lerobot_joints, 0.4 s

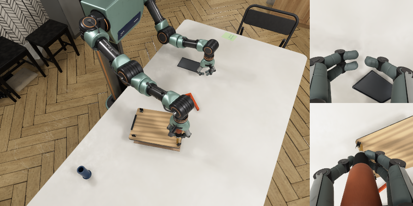R joints 71 16 34 5 -105 166, 675 -408 204, -1 -1 -100, -100 0 1, 18, tips 0 -20 145, 12 15 146, -12 16 146. L joints 36 -13 68 -11 -105 47, 594 135 41, 0 0 -100, -75 -67 0, 11, tips 0 15 130, 12 -13 131, -12 -13 131. Torso joints 671. Base. Camera 838 -795 1088, -33 45 -83, 85 52 -5
{"right_j1.pos": 70.9, "right_j2.pos": 16.1, "right_j3.pos": 33.6, "right_j4.pos": 4.7, "right_j5.pos": -105.1, "right_j6.pos": 166.1, "right_grip.pos": 15, "right_thumb_x.pos": 0.0, "right_thumb_y.pos": -20.3, "right_thumb_z.pos": 145.0, "right_index_x.pos": 11.5, "right_index_y.pos": 15.0, "right_index_z.pos": 146.0, "right_middle_x.pos": -11.5, "right_middle_y.pos": 15.5, "right_middle_z.pos": 145.8, "left_j1.pos": 36.2, "left_j2.pos": -12.6, "left_j3.pos": 68.1, "left_j4.pos": -10.5, "left_j5.pos": -104.6, "left_j6.pos": 46.6, "left_grip.pos": 9, "left_thumb_x.pos": 0.0, "left_thumb_y.pos": 14.6, "left_thumb_z.pos": 129.6, "left_index_x.pos": 11.5, "left_index_y.pos": -13.2, "left_index_z.pos": 130.6, "left_middle_x.pos": -11.5, "left_middle_y.pos": -13.2, "left_middle_z.pos": 130.9, "t1.pos": 671.2, "forward.pos": 0.0, "left.pos": 0.0, "turn_left.pos": 0.0}

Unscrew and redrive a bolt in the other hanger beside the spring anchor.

{"right_j1.pos": 70.3, "right_j2.pos": 16.2, "right_j3.pos": 34.1, "right_j4.pos": 4.9, "right_j5.pos": -105.1, "right_j6.pos": 166.2, "right_grip.pos": 3, "right_thumb_x.pos": 0.0, "right_thumb_y.pos": 10.8, "right_thumb_z.pos": 127.9, "right_index_x.pos": 11.5, "right_index_y.pos": -9.9, "right_index_z.pos": 134.0, "right_middle_x.pos": -11.5, "right_middle_y.pos": -10.5, "right_middle_z.pos": 132.8, "left_j1.pos": 36.2, "left_j2.pos": -12.6, "left_j3.pos": 68.1, "left_j4.pos": -10.5, "left_j5.pos": -104.6, "left_j6.pos": 46.6, "left_grip.pos": 8, "left_thumb_x.pos": 0.0, "left_thumb_y.pos": 13.9, "left_thumb_z.pos": 129.7, "left_index_x.pos": 11.5, "left_index_y.pos": -13.3, "left_index_z.pos": 130.6, "left_middle_x.pos": -11.5, "left_middle_y.pos": -12.5, "left_middle_z.pos": 130.9, "t1.pos": 671.2, "forward.pos": 0.0, "left.pos": -0.1, "turn_left.pos": 0.0}
